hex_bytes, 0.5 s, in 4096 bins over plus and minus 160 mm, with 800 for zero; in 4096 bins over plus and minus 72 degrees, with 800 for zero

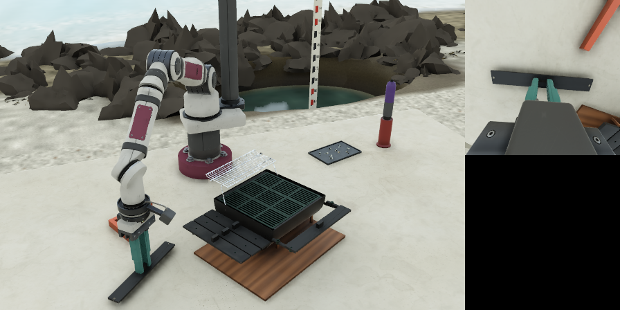R -223 743 876, 0 100 0, 47 0 88, 17. Camera 773, -1 47 88, 100 3 0

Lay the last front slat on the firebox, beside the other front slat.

6D68E73E877F7C8837FFF
